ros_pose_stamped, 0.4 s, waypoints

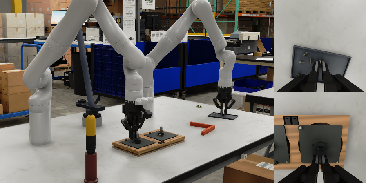R 383 -83 817, -1 0 -100, -1 -100 0, 5. L 359 654 788, 0 0 -100, 89 45 0, 8. Camera 1469 -1156 1275, -69 70 -18, 71 71 1
right_pose: {position: {x: 0.3833, y: -0.0830, z: 0.8166}, orientation: {x: 1.000, y: -0.005, z: -0.003, w: 0.001}}
right_gripper: {position: 0.0053}
left_pose: {position: {x: 0.3592, y: 0.6536, z: 0.7882}, orientation: {x: -0.525, y: -0.851, z: 0.000, w: 0.000}}
left_gripper: {position: 0.0080}

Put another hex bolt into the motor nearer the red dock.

right_pose: {position: {x: 0.3833, y: -0.0830, z: 0.8168}, orientation: {x: 1.000, y: -0.005, z: -0.003, w: 0.001}}
right_gripper: {position: 0.0205}
left_pose: {position: {x: 0.3590, y: 0.6528, z: 0.7857}, orientation: {x: -0.525, y: -0.851, z: 0.000, w: 0.000}}
left_gripper: {position: 0.0090}
